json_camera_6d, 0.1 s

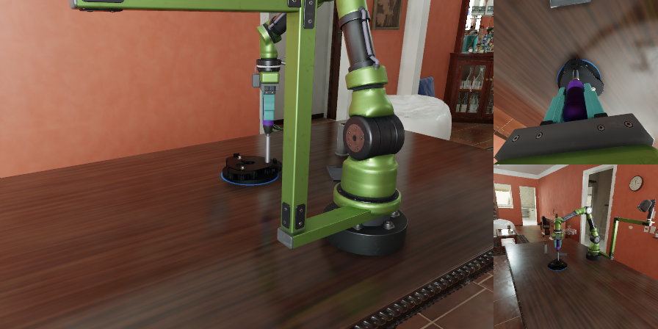R 61 -143 1125, 1 94 33, 5 33 -94, 32. Camera 1175, 0 -94 -33
{"arm": {"position": [0.061, -0.143, 1.125], "rotation": [0.999, -0.022, 0.044, 0.049, 0.328, -0.943], "gripper": 0.032}}

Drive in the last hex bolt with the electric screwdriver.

{"arm": {"position": [0.061, -0.139, 1.127], "rotation": [0.999, -0.016, 0.043, 0.046, 0.332, -0.942], "gripper": 0.000}}
